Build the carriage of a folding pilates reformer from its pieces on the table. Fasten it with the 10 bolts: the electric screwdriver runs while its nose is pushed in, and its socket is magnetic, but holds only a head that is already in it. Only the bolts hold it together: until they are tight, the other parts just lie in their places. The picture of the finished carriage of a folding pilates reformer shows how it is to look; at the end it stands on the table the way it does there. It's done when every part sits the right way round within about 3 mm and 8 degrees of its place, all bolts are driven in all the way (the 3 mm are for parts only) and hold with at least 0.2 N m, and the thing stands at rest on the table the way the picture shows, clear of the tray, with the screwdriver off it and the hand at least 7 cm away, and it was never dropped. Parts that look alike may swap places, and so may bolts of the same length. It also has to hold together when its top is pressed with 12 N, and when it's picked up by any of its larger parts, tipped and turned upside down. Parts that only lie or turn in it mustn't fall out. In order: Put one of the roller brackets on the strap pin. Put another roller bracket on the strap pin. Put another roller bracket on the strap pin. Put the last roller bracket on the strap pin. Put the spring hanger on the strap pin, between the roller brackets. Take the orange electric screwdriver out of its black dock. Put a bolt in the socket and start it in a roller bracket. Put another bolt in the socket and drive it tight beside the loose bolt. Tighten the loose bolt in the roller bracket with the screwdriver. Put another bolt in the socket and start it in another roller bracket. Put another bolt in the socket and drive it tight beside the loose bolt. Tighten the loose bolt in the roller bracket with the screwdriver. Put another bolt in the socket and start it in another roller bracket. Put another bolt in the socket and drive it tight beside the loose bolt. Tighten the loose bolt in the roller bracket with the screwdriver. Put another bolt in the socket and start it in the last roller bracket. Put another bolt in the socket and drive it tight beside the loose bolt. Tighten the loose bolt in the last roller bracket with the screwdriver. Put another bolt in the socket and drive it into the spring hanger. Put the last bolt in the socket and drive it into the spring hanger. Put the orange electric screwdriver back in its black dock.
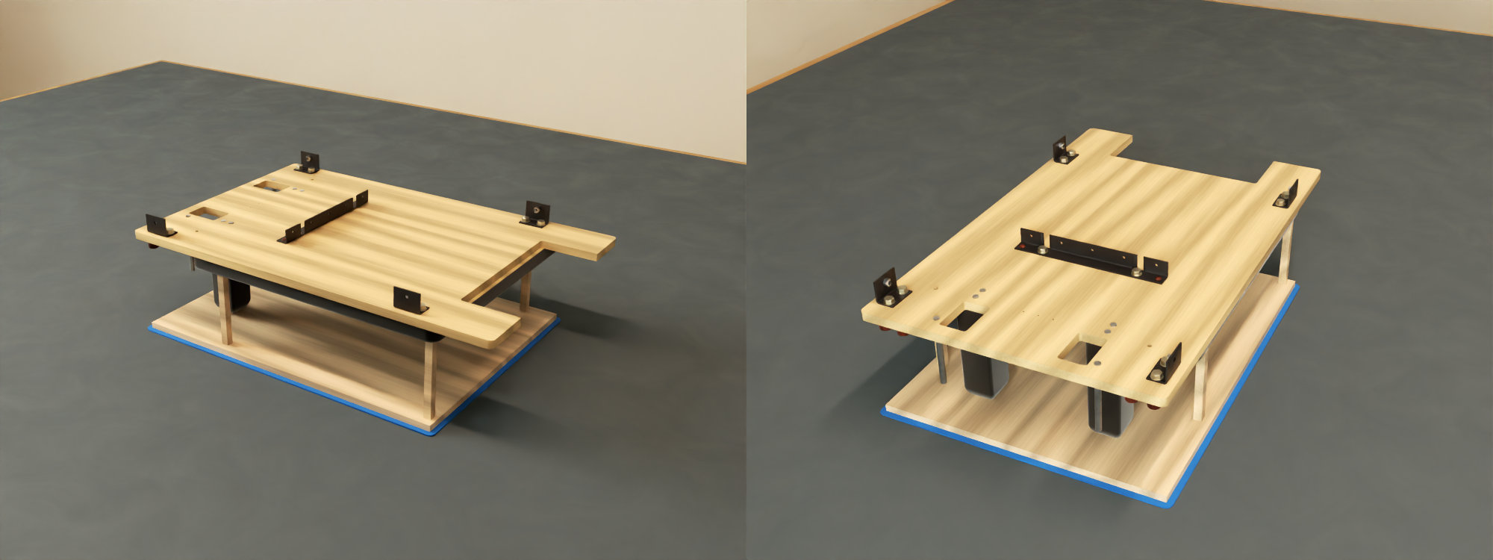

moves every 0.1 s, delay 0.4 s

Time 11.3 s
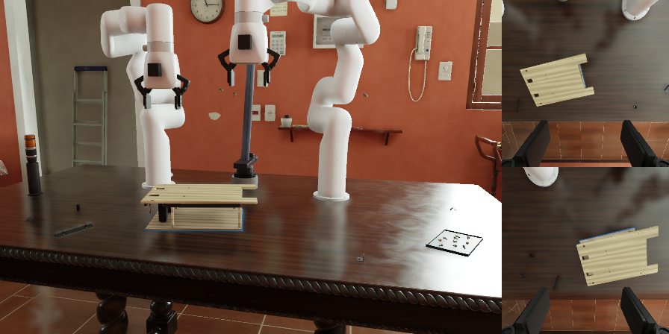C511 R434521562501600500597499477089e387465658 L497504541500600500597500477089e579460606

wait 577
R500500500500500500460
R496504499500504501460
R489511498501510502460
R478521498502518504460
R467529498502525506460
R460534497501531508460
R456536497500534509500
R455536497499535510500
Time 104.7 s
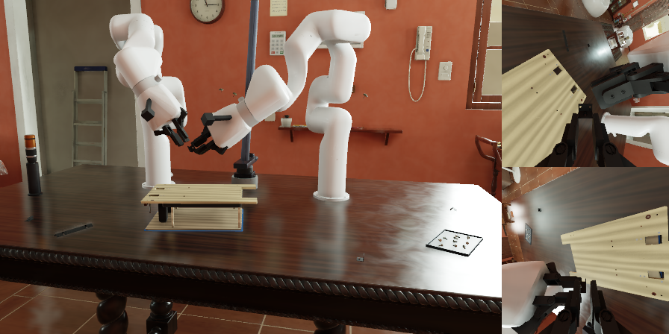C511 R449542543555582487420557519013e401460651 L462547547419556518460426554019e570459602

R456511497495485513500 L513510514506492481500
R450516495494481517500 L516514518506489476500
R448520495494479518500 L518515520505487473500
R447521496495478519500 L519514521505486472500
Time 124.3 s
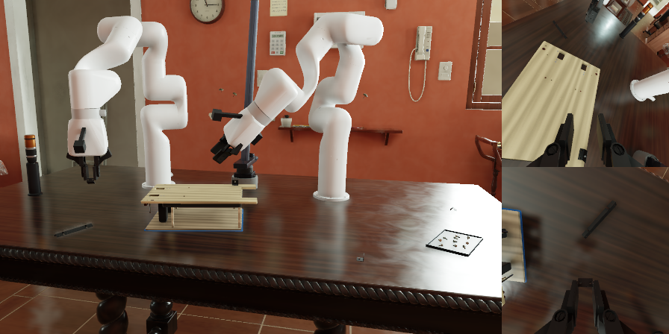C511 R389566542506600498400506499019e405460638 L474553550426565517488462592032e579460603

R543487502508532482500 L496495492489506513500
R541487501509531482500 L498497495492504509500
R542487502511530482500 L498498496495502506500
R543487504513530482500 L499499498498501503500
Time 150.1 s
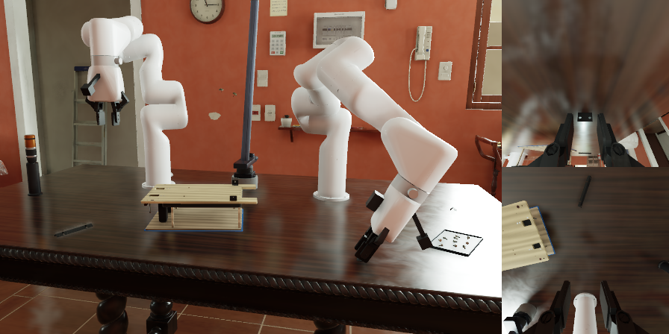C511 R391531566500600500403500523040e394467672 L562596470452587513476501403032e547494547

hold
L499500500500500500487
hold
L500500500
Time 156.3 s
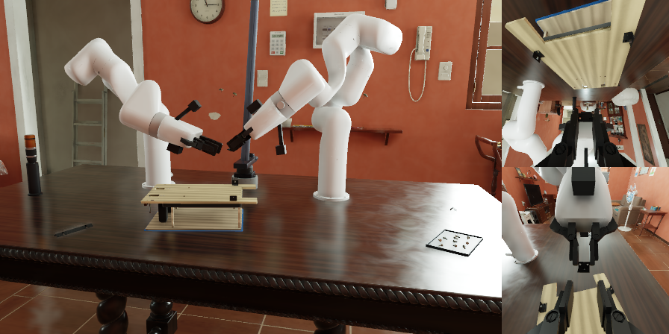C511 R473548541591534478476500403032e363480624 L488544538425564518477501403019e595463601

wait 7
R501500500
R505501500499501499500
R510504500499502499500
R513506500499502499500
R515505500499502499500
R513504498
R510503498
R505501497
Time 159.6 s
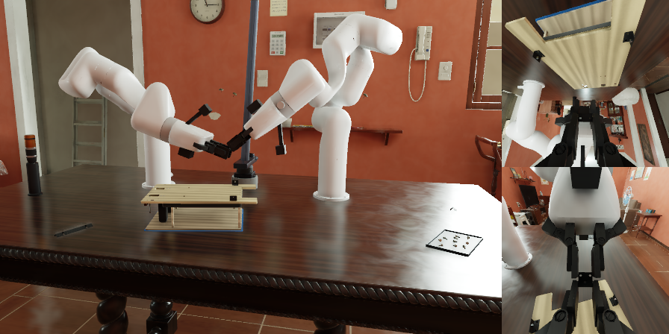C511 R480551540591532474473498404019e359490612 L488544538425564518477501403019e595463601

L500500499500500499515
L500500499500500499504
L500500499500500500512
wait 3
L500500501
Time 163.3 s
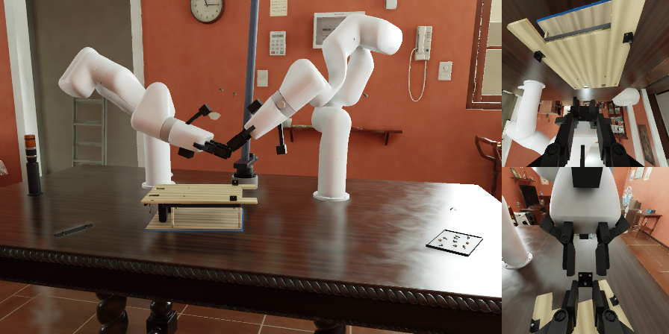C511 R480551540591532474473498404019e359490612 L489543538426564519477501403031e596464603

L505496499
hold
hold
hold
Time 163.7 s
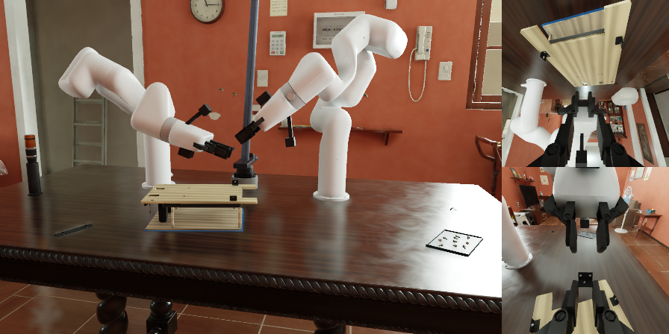C511 R480551540591532474473498404019e359490612 L495538536425564518477501403031e601466606

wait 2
Le488495507
Le478492513
Le474492514
L500500500e475493513
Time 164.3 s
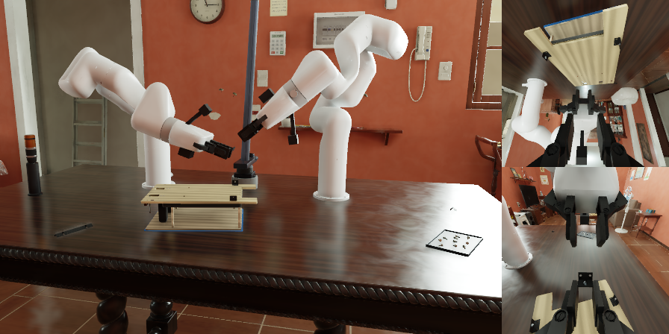C511 R480551540591532474473498404019e359490612 L495537536425564518477501403031e601466606

Le477495511
hold
hold
hold
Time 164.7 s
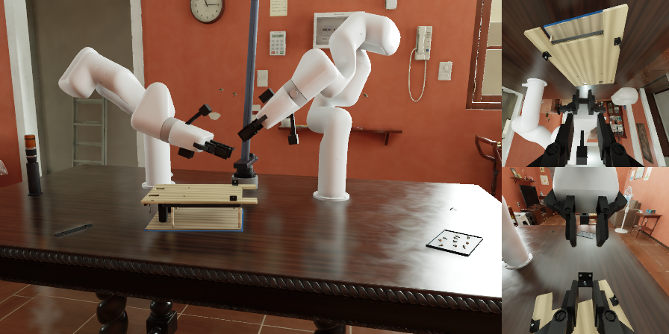C511 R480551540591532474473498404019e359490612 L496537536425564518477501403031e591463612

hold
hold
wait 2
R497499500 L505501501500500499500
R491497501501500500500 L514504504499500498500
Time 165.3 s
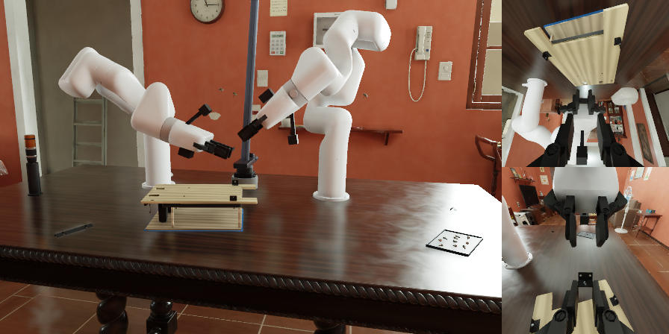C511 R480551540591532474473498404019e359490612 L495537536425564518477501403031e588462613

R486497504504501502500 L527508507498501496500
R484500507509503505500 L540511509498501494500
R482504510515505509500 L548511509498501493500
R477507512520508513500 L553512511497501492500
R472510514524511515500 L554512512497502492500
R470513516525513516500 L554513511497502491500
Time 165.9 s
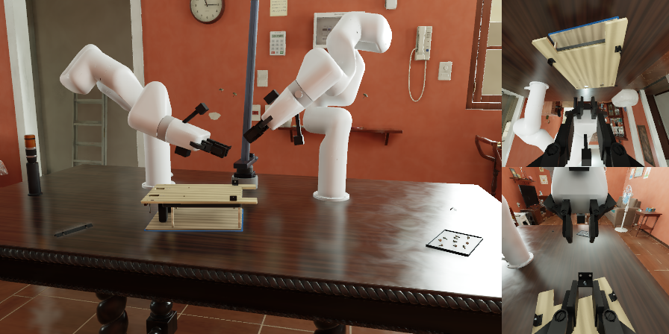C511 R476550541590535474472501404019e362482621 L503539537428567517476500403031e592464619

R469514517526515518500 L556514510497502491500
R469512516525517519500 L556513512497503491500
R469510515522518519500 L554512513498503491500
R469509517521520519500 L554511513498502490500
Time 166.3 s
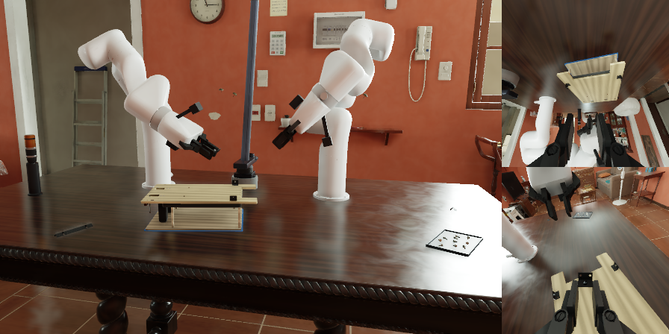C511 R466553547578557476457522413019e380466641 L525544541435575515475498403031e596469632

R467509518519522521500 L555513513498502490500
R468507518517522521500 L555514512498502491500
R468506518515523521500 L556515513498502491500e489505512
R469505517512523521500 L555515514498503491500
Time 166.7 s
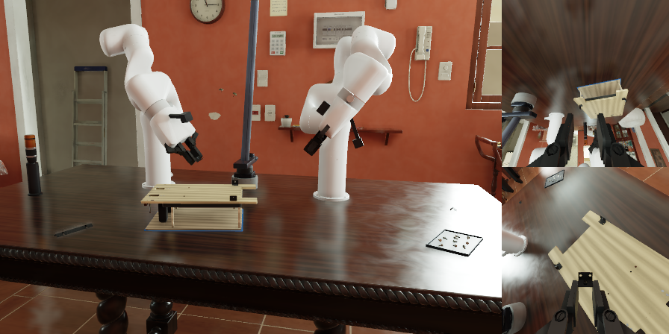C511 R453558554555582484430535437019e391463654 L548550546445583513472496404031e593474643

R471506516510521520500 L555516513498503490500
R475506514508519518500 L556516511497502490500
R482510510505514514500 L556515511497502491500e490498501
R490517505502508509500 L555514512498502491500
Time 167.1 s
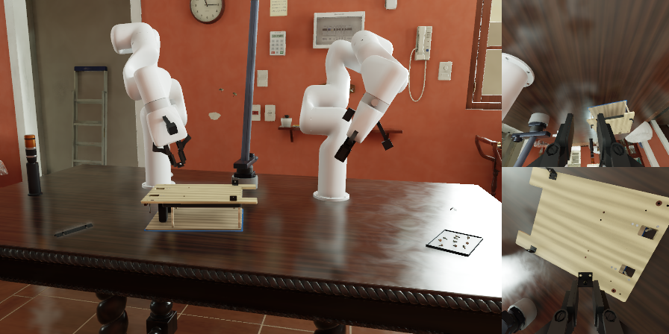C511 R440561563526596493407523472019e399463662 L571555551456589510469496405031e588476649

R495520503501504504500 L555515512498502490500
R499515500 L556516510498502490500e496493491
R501508499 L558516511498502490500
L558516512498502491500
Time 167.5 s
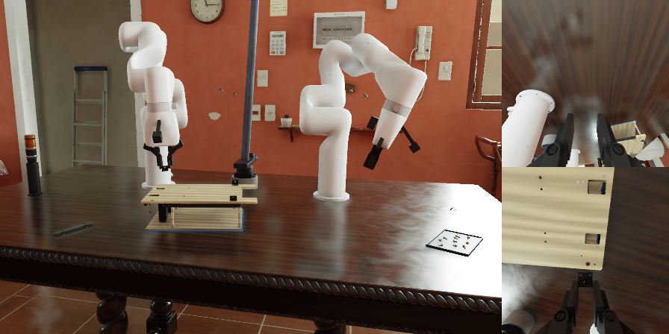C511 R431566569502600500400502497019e404462661 L594562555467594507466495406031e583475649

L558515513498502491500
L559513512498502490500e505491483
L554511510498502490500
L553510510498502490500
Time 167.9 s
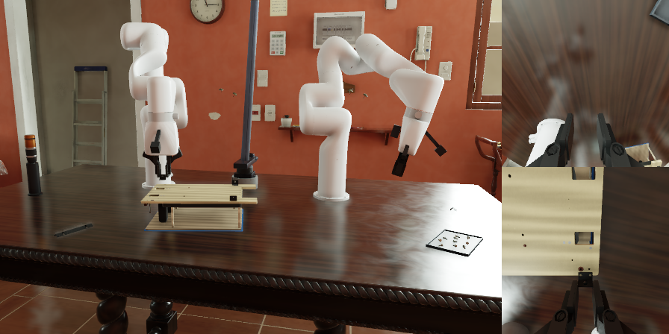C511 R430571569500600501400500500019e405461658 L617569559479598505463497407031e583472644

L547511509498502492500
L540516508498502493500
L530521505499501494500e513494477
L519524503
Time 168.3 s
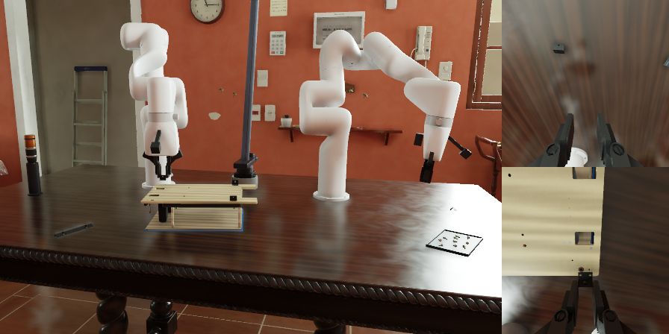C511 R430571569500600500400500500019e405461658 L640574564490600503460498408031e585468636

L510521501499500497500
L505515500
L502508500
hold
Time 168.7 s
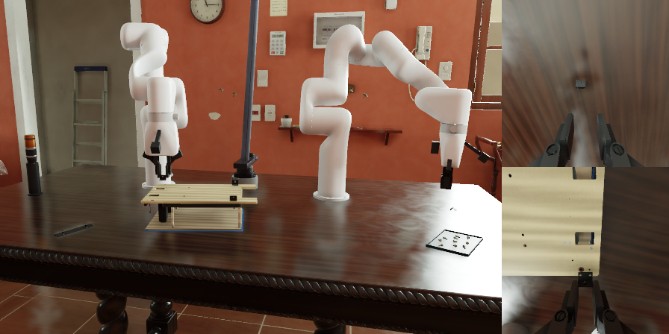C511 R430571569500600500400500500019e405461658 L655581566498600501458500409031e591465627

hold
hold
hold
hold
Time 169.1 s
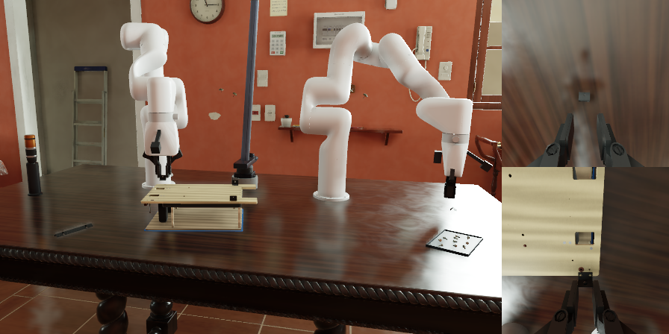C511 R430571569500600500400500500019e405461658 L656587567500600500458500409031e592465623

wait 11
R501504499
R501507499
R500508499 L500501500
R499506499
L500500500
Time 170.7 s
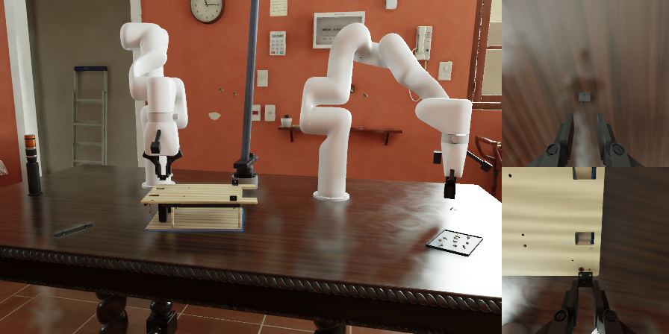C511 R430571569500600500400500500019e405461658 L656587567500600500458500409031e592465623

hold
hold
R500500500
hold
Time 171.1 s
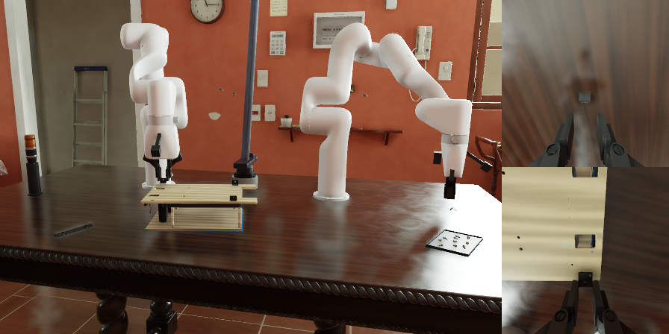C511 R430574568500600501400500500019e406461656 L656587567500600500458500409031e592465623

hold
R500501500
R500501501
R500501501
hold
R500501500
hold
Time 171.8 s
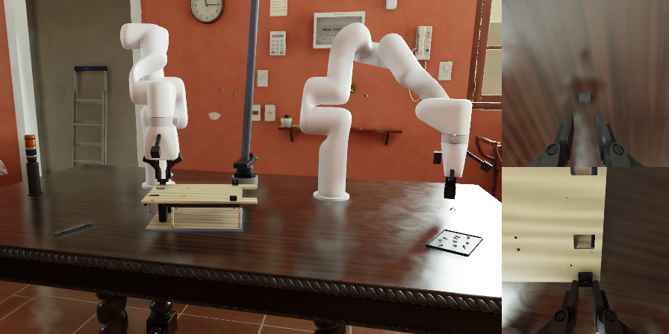C511 R430575568500600500400500500019e406461656 L656587567500600500458500409031e592465623

R500501500
R500501500
hold
hold
hold
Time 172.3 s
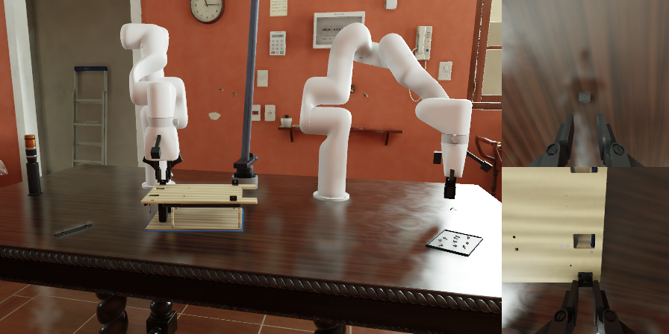C511 R430575569500600500400500500019e406461656 L656587567500600500458500409031e592465623

hold
hold
hold
hold
hold
Re505500499
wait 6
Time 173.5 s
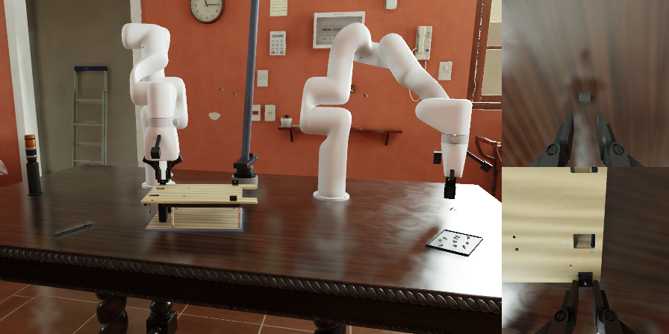C511 R430575569500600500400500500019e407460656 L656587567500600500458500409031e592465623

hold
hold
R500501500500500500514
R500501500500500500505
hold
hold
R500500500500500500503
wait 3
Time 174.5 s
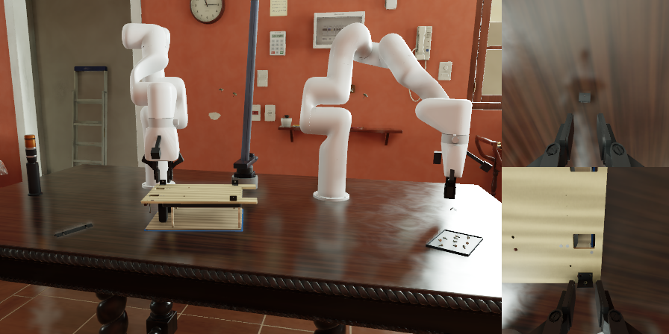C511 R430575569500600500400500500023e407460656 L656587567500600500458500409031e592465623

R500498500
R500494499
R501489499
R501485501
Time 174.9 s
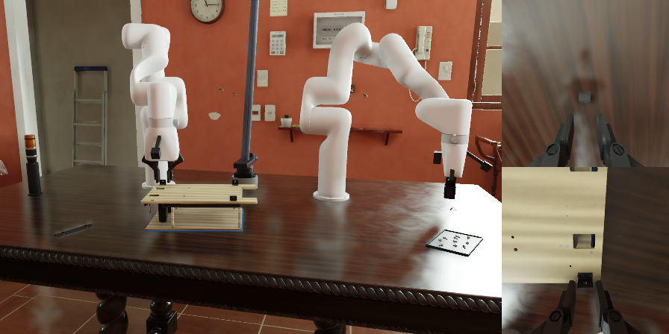C511 R430575569500600500400500500029e407460656 L656587567500600500458500409031e592465623

R501486501
R500492500
hold
hold
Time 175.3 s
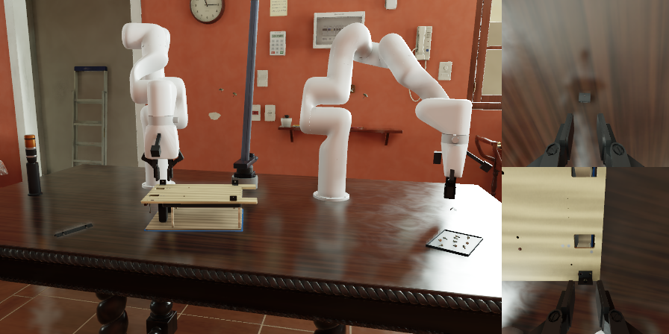C511 R431572569500600500400500500029e406461659 L656587567500600500458500409031e592465623

hold
hold
hold
hold
hold
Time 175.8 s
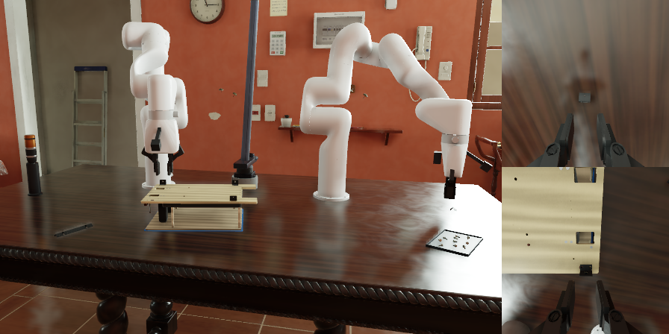C511 R431569569500600500400500500029e406461660 L656587567500600500458500409031e592465623

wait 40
L500502500500501500500
L501509500500502500500
L501515500500503500500
L502518500500503500500
L501517500
L500514501
L499508501
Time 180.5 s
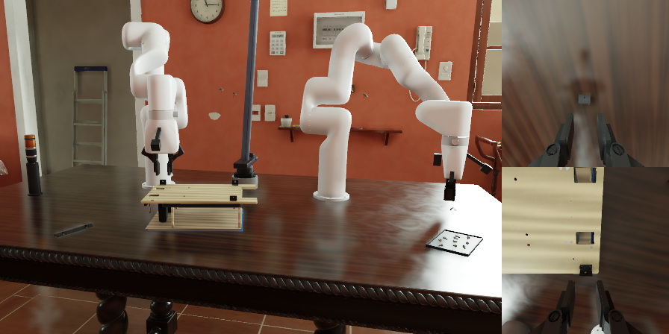C511 R431569569500600500400500500029e406461660 L657590567500600500456500410031e595465622

L500504501
hold
hold
L500499499500501500493
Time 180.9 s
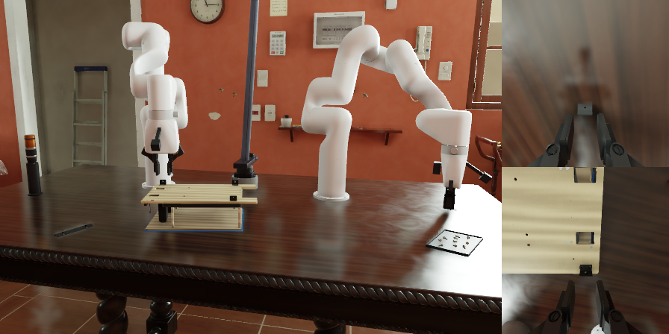C511 R431569569500600500400500500029e406461660 L657596567500600500454500411031e600467621

hold
L500500500500500500500
hold
hold
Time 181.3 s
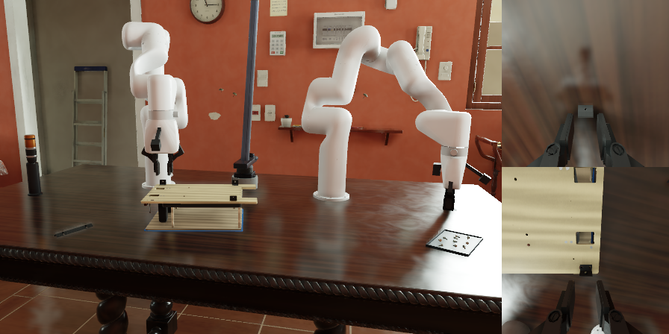C511 R431569569500600500400500500029e406461660 L657596567500600500454500411031e600467622

L500500500500500500487
hold
hold
hold
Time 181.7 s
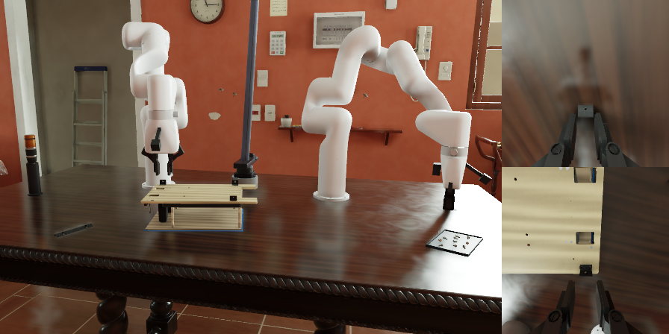C511 R431569569500600500400500500029e406461660 L657596567500600500454500411024e600467622

hold
hold
hold
hold
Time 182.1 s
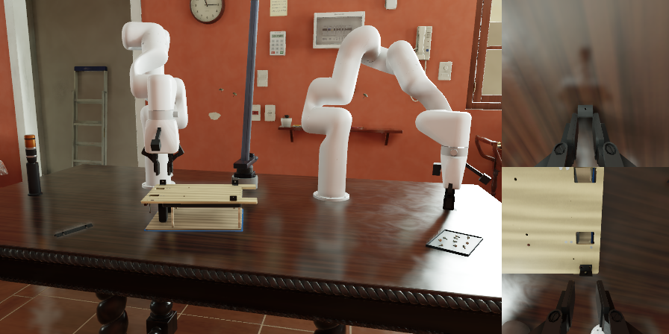C511 R431569569500600500400500500029e406461660 L657596567500600500454500411019e600467622

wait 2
L500499500
L500493500
L501486501
L501484501
L500487501
L499493500
hold
L500499500
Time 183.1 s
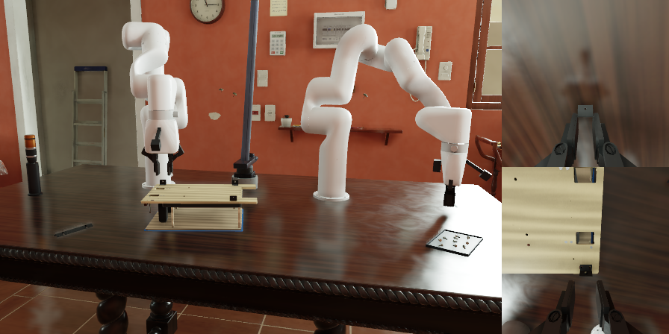C511 R431569569500600500400500500029e406461660 L657592567500600500454500411019e596466621

hold
hold
hold
hold
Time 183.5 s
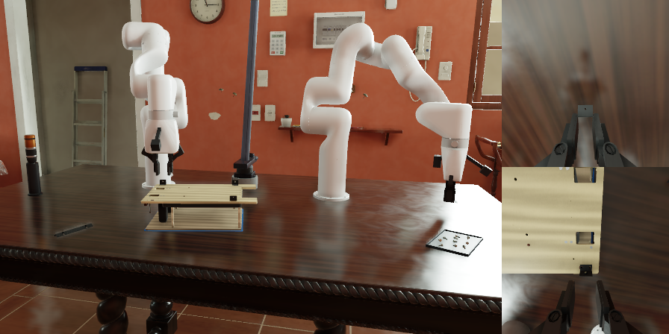C511 R431569569500600500400500500029e406461660 L657590567500600500454500411019e594465622

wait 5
R501497500 L500498499
R502489500500501499500 L499489499
R505482499500504497503 L496482498500502500500
R509483496499511493500 L488479496501506502500
R513489493499517489500 L476482494501511504500
R519489488500523483500 L465485491501517506500
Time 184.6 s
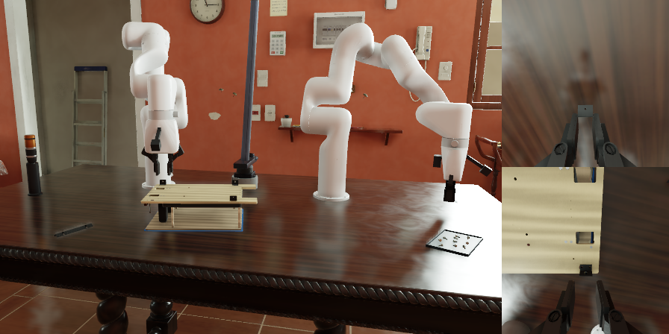C511 R431569569500600501400500500029e405462661 L657589567500600500454500411019e593465622

R524489484501527480500 L455490490500521508500
R525489482503529478500 L447491489500525509500
R524490483505529477500 L446491490499526510500
R524488483507529476500 L444490490499527510500e505518529
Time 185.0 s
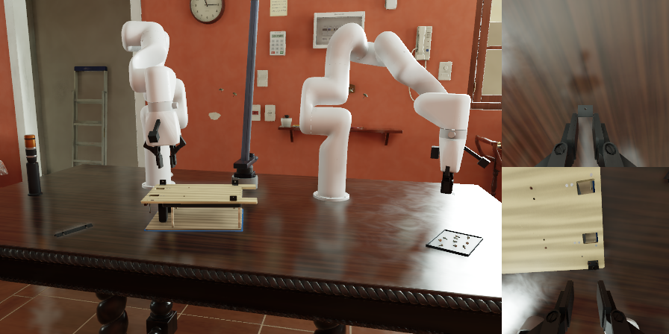C511 R435562567512599498402512518032e404462663 L650581565498600501444499417019e587466631

R526487484509527475500 L443490490498528511500
R526487484511526475500 L444490490497527511500
R525488484513525475500 L445491489496527511500
R525488485515523474500 L444491489495527511500
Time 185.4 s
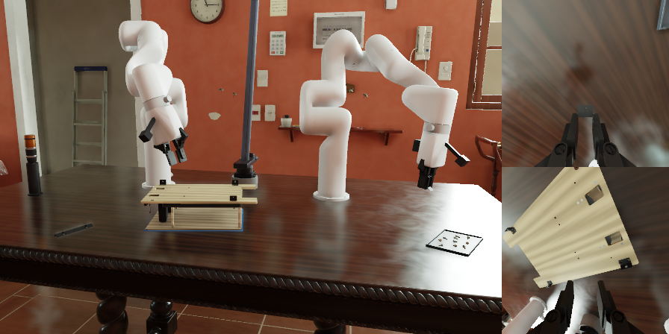C511 R445558559540591491426538556032e403461660 L629577562486599503419491442019e587472644

R524486486516521473500 L444490489494527511500e523518511
R525486487518520473500 L443489488493526512500
R525487487520518474500 L442489488492526512500
R523488487519514476500 L445490490492525512500
